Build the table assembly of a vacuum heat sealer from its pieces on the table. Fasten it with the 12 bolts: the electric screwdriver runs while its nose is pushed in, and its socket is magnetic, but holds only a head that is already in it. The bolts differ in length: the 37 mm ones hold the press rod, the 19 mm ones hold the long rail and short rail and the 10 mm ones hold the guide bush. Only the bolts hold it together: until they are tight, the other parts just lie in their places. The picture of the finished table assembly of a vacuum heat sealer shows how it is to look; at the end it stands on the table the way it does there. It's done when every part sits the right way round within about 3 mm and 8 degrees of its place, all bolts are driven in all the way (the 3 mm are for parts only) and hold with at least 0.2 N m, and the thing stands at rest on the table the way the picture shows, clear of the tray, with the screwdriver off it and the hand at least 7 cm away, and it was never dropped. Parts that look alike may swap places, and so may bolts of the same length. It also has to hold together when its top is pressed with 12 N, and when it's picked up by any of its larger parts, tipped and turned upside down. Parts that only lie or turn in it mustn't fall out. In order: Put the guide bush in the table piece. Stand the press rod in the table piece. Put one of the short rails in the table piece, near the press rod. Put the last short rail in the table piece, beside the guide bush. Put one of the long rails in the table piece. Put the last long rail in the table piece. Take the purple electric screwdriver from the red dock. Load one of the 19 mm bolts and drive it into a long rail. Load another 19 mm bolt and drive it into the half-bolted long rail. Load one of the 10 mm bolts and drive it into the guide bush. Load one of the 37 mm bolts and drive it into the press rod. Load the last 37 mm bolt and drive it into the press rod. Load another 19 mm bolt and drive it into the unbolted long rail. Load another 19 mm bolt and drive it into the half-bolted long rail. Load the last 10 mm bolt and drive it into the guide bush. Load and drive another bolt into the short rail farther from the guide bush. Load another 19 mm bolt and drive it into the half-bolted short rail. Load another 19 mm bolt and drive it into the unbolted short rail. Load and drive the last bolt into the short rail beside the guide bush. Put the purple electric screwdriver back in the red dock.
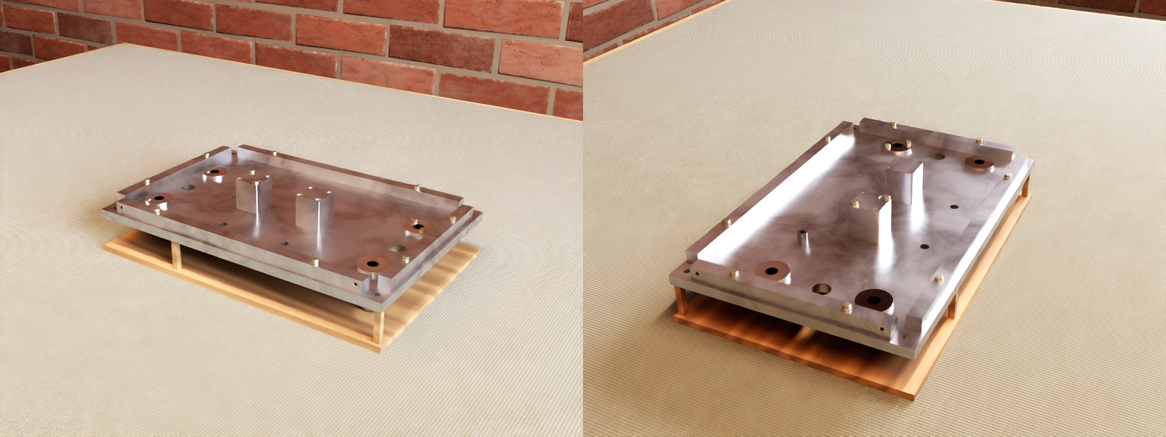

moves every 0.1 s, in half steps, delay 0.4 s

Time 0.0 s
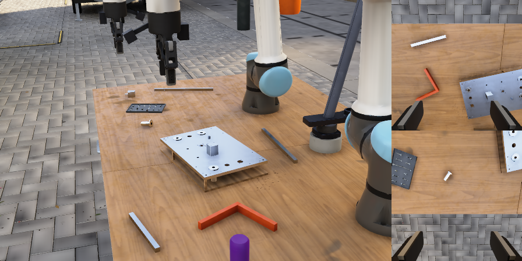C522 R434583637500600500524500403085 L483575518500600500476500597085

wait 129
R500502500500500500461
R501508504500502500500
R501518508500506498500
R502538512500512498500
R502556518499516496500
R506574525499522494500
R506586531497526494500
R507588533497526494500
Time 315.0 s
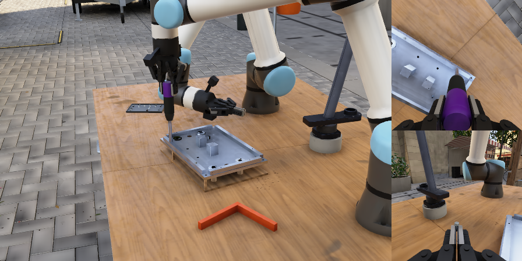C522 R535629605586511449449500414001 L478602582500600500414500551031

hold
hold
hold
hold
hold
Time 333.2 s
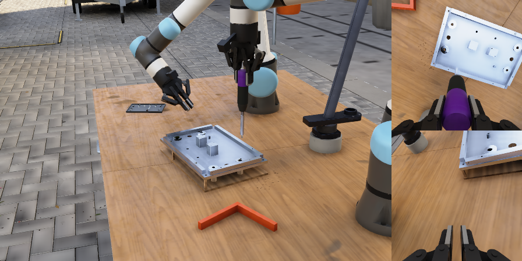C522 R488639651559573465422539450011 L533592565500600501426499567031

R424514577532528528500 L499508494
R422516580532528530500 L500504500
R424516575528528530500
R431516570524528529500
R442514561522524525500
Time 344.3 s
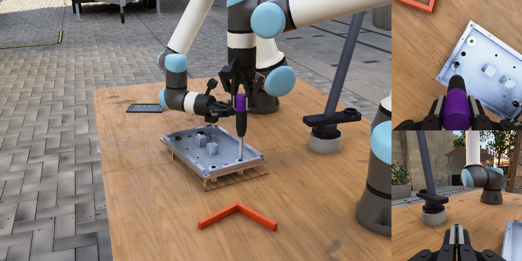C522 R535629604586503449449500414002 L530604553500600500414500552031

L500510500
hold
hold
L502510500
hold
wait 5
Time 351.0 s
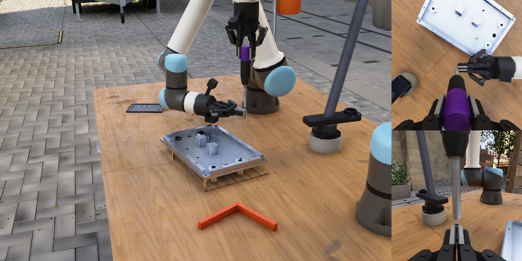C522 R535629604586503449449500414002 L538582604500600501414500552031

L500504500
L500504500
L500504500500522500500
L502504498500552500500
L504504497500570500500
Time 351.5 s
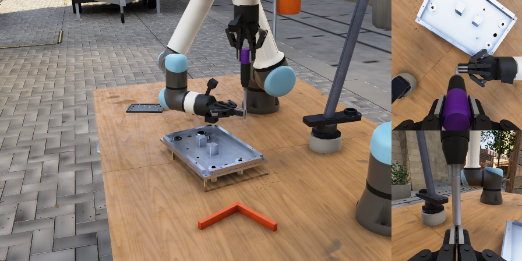C522 R535629604586503449449500414002 L538584604500600501414499552031

L503502495500574500500
L501502496500574500500
L499504496500574500500
L499504496500574500500
L500502498500568500500
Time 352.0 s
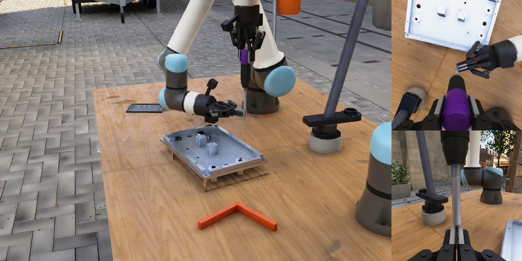C522 R535630604586503449449500414002 L538584603500600501441499581031

L500502500498530500500
L500502502498474500500
L500500502500460502500
L500500500
L500500500500496500500
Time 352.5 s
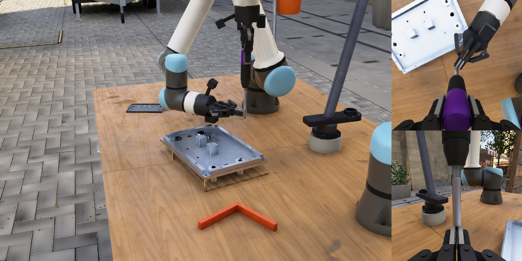C522 R535629604586503449449500414002 L538585603500600501500499600031

hold
L500500500
hold
hold
hold
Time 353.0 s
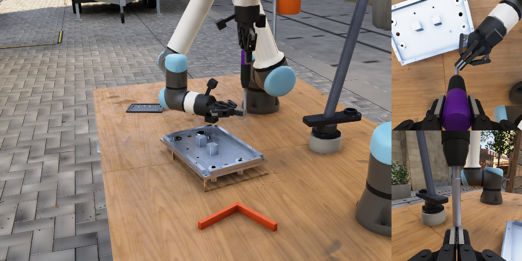C522 R535629604586503449449500414002 L538585603500600500481500598031

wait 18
R500500500498500500514
R500500500498500500506
R500500500500500500500
hold
hold
hold
hold
hold
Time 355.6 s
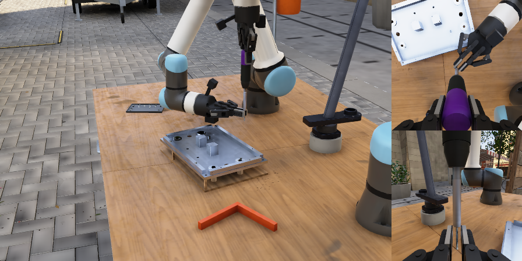C522 R535629604586503449449499414012 L538585603500600500481500598031

hold
hold
hold
hold
hold
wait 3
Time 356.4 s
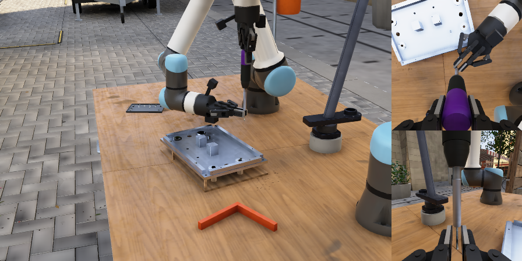C522 R535629604586503449449499414012 L538585603500600500481500598031

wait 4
R496500503
R489500508 L500496500
R476500517499500504500 L500494500
R465502527497500508503 L500492500
R457504538492498517503 L498490498500498500500
R452508547488498528503 L496488499
R447510558485496538495 L487490492500492500500
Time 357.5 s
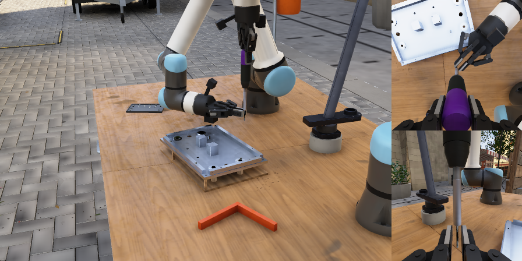C522 R534629604586503449449499414012 L538585603500600500481500598031

R444512564482492545500 L476492485500482500500
R443514567481488549500 L456492476500470500500
R443514569481486551500 L439494466500458500500
R445514566483484549500 L432498461500454500500
R446514564484482547500 L432498461498452502500
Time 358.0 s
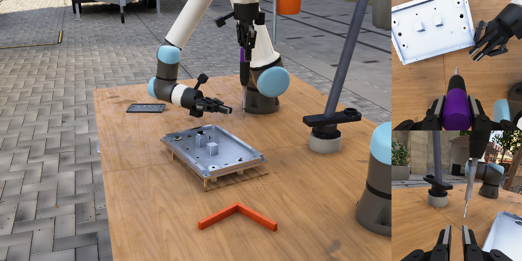C522 R523631615585514448450485415015 L538583603500600500480500598031

R447516566486480546500 L430498461498452502500
R445514568487478548500 L432498461500454500500
R441514571487474550500 L436502462500456500500
R441514571489472548500 L445504469500462502500
R441514571490470546500 L458508478498470502500
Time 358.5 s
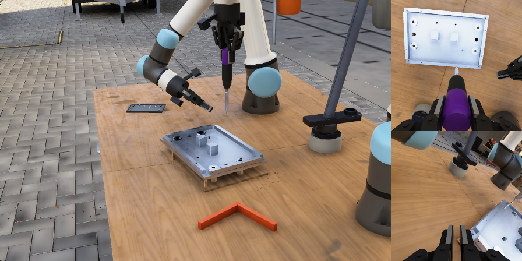C522 R507635635576544453478450416009 L521582593500600500443500582031

R441514573490468546500 L470510484498480500500
R441514571492464546500 L485510492500490500500
R443514569494464545500 L495508497
R445512566498464543500 L500504498
R447510566500464540500
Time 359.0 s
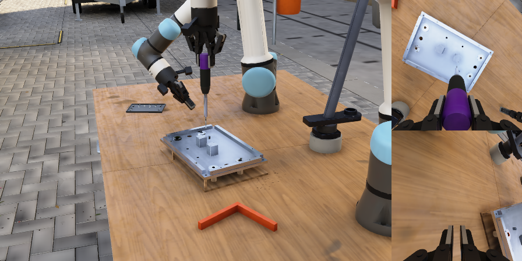C522 R491639654561569462521439423009 L506583584500600500417500555031

R445510566501462538500 L500498500
R441512569503460538500
R441514569505460538500
R439512571507458537500
R441512569509458537500
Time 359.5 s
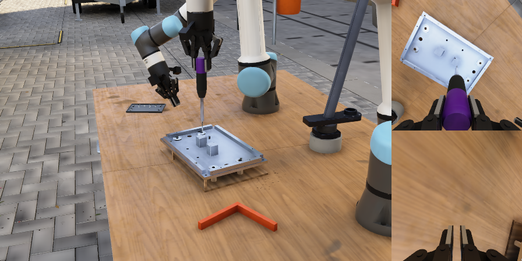C522 R476642673540588474565453441009 L504585583500600500414500552031

R445510566511460533500
R450510560512462529500
R453510555512464527500
R463508541511474521500
R476506528508482515500
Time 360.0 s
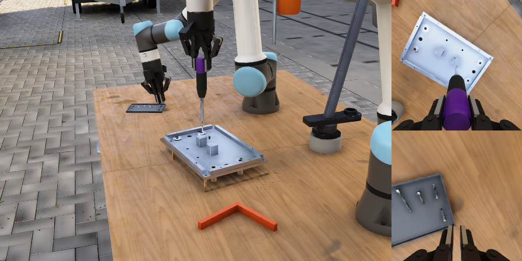C522 R461645691519597488592478467009 L504585583500600501414500552031

R488502512
R496500503503496504500
R500500500
hold
hold
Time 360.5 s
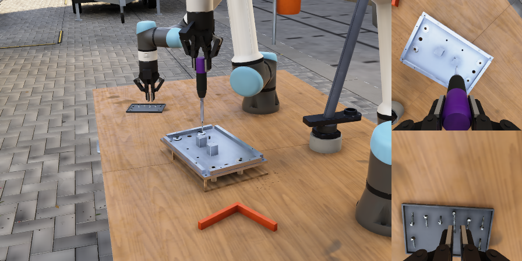C522 R449648706498600500600502497009 L504585583500600501414500552031

hold
hold
hold
hold
hold
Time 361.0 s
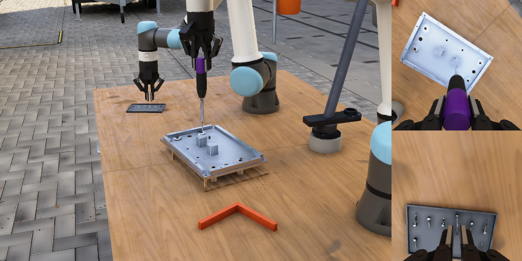C522 R449648706496600501600504499009 L504585583500600500414500552031

hold
hold
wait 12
R500502500 L500500500
R500506500 L500502500
R500510500 L500506500
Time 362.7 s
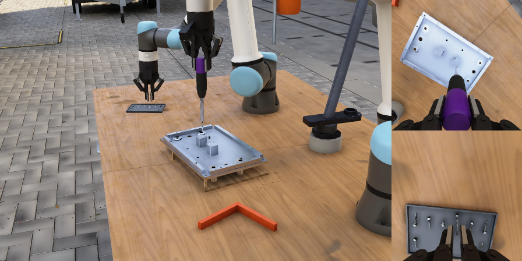C522 R449648706496600501600504499009 L504585583500600500414500552031

R500510500500502500500 L500506500
R500510500 L500506500
R500510500 L500506500
R500510500 L502506500
R500508500 L502506502
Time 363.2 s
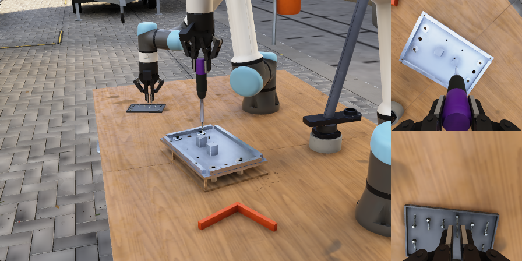C522 R449649706496600501600504498009 L504586583500600500414500552031

R500508500 L500506502
R500510500 L498506500
R500510500 L498504498
R500508500 L498504498
R500504500
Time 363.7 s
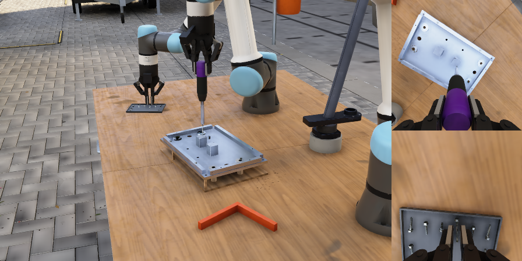C522 R449652706496600501600504498009 L504588583500600500414500552031

L502500498
R500500500500500500503
R500500500500500500503 L502498500
R502502500500500500495 L502498502
L502498502
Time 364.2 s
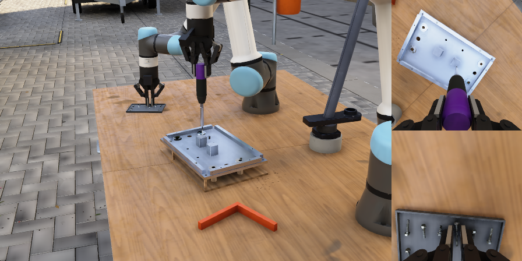C522 R449654706496600501600504498009 L503589583500600501414500552031

R498502500 L500498502
R498500502 L500498502
R501500504 L498500502
R501502504
L498500500
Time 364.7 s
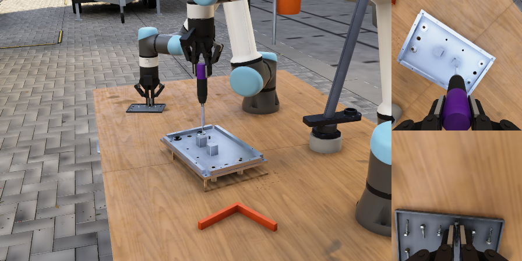C522 R449654706496600501600504498006 L504589583500600500414499552031

R498502502 L500504498
L500508498
R500502502 L500510500
R500502502500500500494 L500510500
L500510500
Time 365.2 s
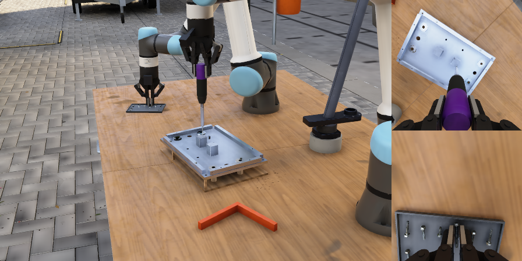C522 R449654706496600501600504498006 L504590584500600500414500552031

L500508500
L500508500
L500508500
hold
hold
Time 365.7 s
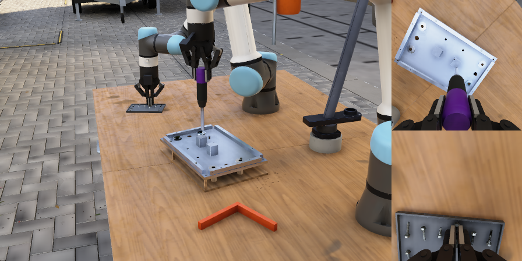C522 R449654707496600500600504498002 L504593583500600500414500552031

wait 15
L500500500
L500504500
L500506500
L500506500
L500508500
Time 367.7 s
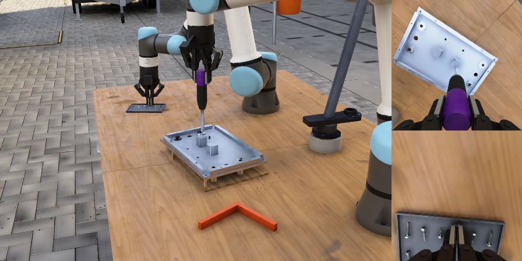C522 R449654707496600501600504498002 L504594583500600500414500552031

L500512500
L500514500
hold
hold
hold
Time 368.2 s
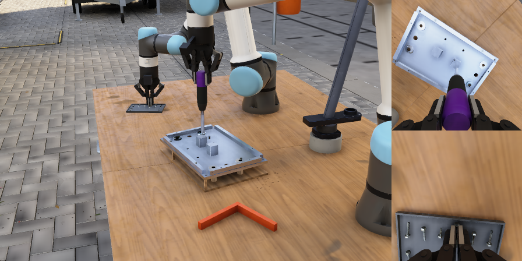C522 R449654707496600501600504498002 L504595583500600500414500552031

hold
hold
hold
hold
hold
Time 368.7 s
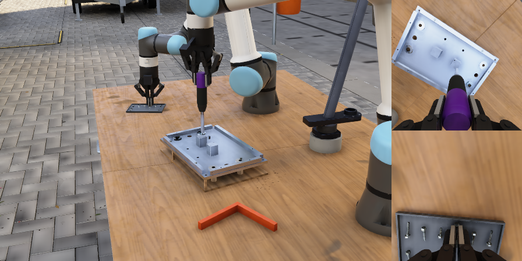C522 R449654707496600501600504498002 L503596583500600500414500552031

hold
hold
hold
hold
hold
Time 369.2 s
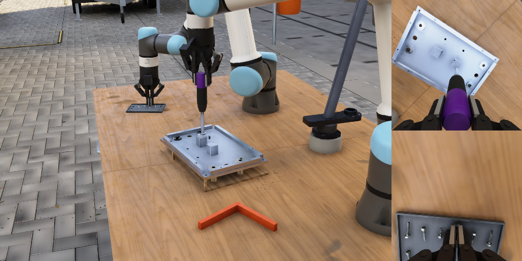C522 R449654707496600501600504498002 L503596583500600500414500552031

hold
hold
R500498500
R502490500 L500508500
R505482493500504498500
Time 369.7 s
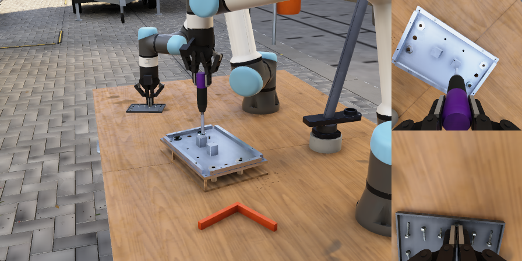C522 R449654707496600501600504498002 L503596583500600500414500552031

R510474486497508494500 L500510500
R524472470494516489500
R538474454489526481500
R548478441488534475500
R555484434488538471500 L502508502
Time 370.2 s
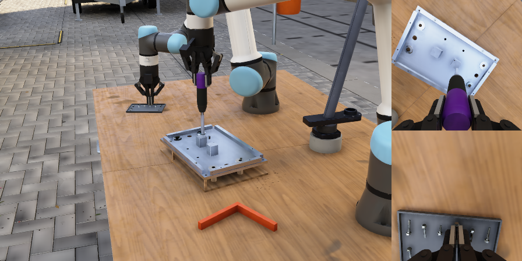C522 R449652706497600500600503496002 L503596583500600500414500552031

R559488429489540467500
R563488429491540465500
R564486424493540463500 L500508500
R566488424494542460500
R563488429496540460500
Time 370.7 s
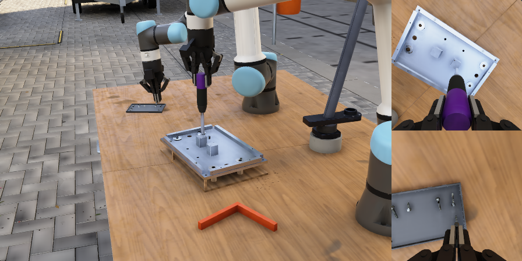C522 R458646695510599493596488475002 L503597583500600500414500552031

R561488429499536462500 L500508500
R561488429501534462500
R565488428502536457500
R564486426504536455500 L500508500
R564484424506534455500
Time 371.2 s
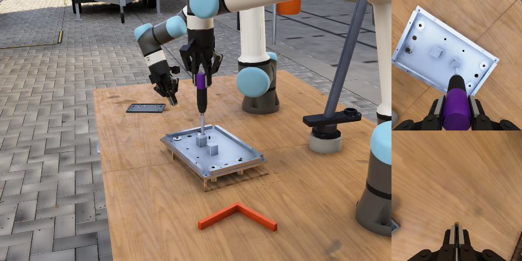C522 R475643676535591478572459444002 L504597583500600500414500552031

R560486427508530454500
R557488431508528456500
R557488431510526456500 L502508500
R560488427511526452500
R562488425513524450500
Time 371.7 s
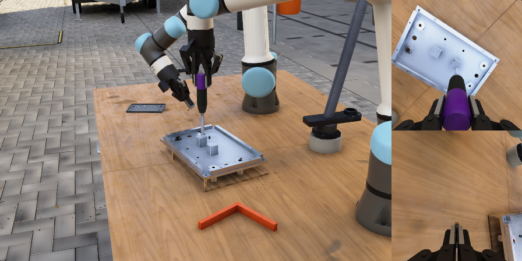C522 R494639654559572465526441423002 L503597583500600500414500552031

R562488425515522451500 L500508502
R560486427515518451500
R559486429516516453500 L500510500
R557486431518514453500
R561486429519512449500
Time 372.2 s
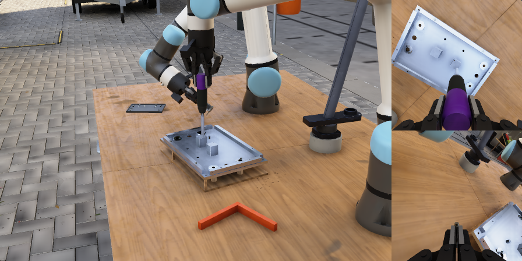C522 R510635634576548455483449416002 L504597583500600500414500552031

R555488434517510451500
R547490443515508460500
R534492457512506470500
R524496470509504479500
R514498484504502487500
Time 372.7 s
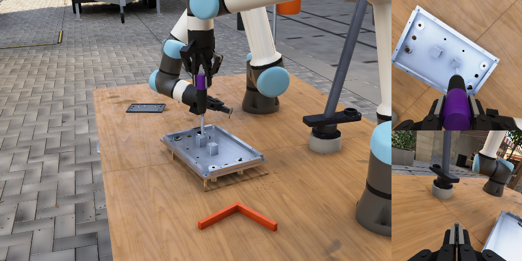C522 R525632617584524451457474413002 L504598583500600500414500552031

hold
L502510502
hold
hold
hold
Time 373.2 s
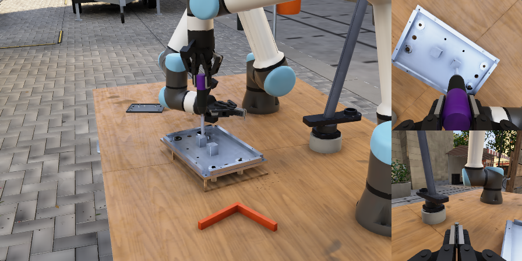C522 R535630604586503449449500414002 L503598583500600500414500551031

L500510500
hold
hold
hold
hold
hold
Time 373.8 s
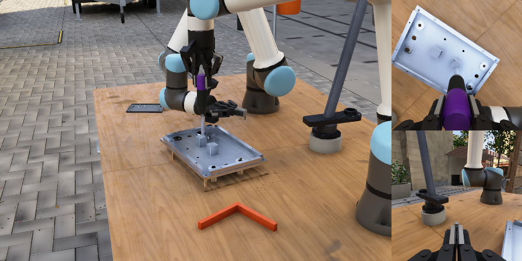C522 R535630604586503449449500414002 L504598583500600500414500552031

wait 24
L502506500
L502502500
L502496502
L509490505
L522482513
L540468523
L555462535
L571458545
L582458551
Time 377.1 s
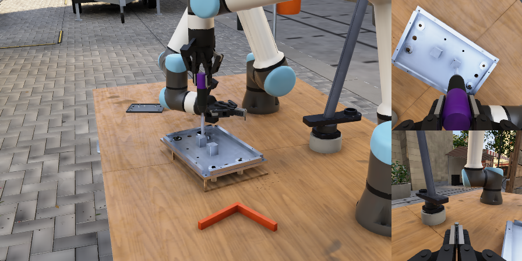C522 R535630604586503449449500414002 L504597584499600500414499552031

L584460553
L579464547
L570468541
L555480533
L540492523
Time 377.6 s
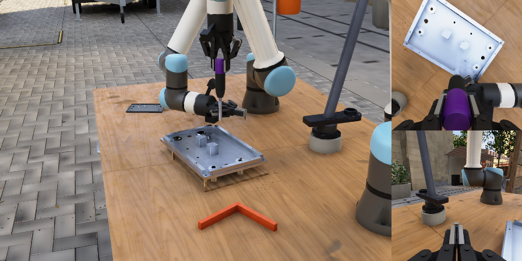C522 R535630604586503449449500414002 L520587593499600500414499552031

L522498513
L507502505
hold
hold
L500498500
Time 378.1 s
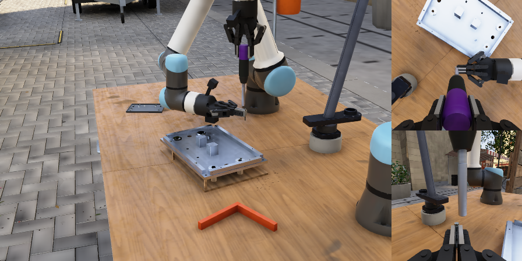C522 R535630604586503449449500414002 L537581603500600500414499552031

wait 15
L500500500
L500504500
L498506500
L498506498
L498508498
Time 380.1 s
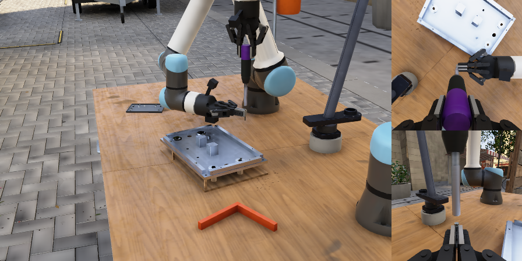C522 R535630604586503449449500414002 L538581604500600501414500552031

L500508500
L500506500
L500504500
L500504500
L500506500
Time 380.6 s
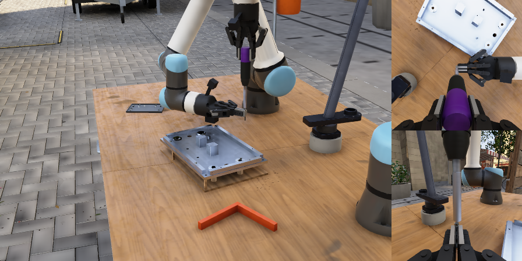C522 R535630604586503449449500414002 L538583604500600501414500552031

L500506500500510500500
L502504500500540500500
L504504499500564500500
L504504497500574500500
L501504496500574500500
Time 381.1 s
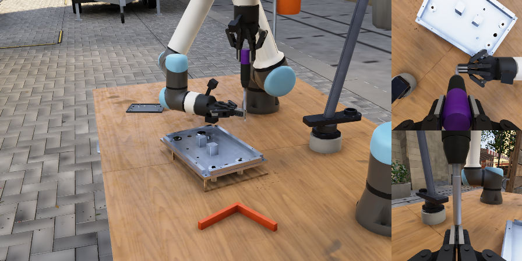C522 R535630604586503449449499414002 L538585604500600501415500552031

L501502496500574500500
L501502496500574502500
L500502498500572500500
L498500500500548500500
L500500502500494500500
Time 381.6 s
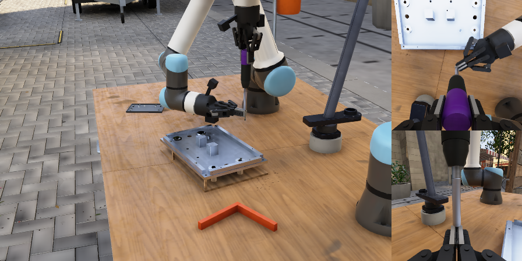C522 R535630604586503448448500414002 L539585603500600501459500591031

L500500502500460502500
L500500500500472502500
hold
L500500500500498500500
hold
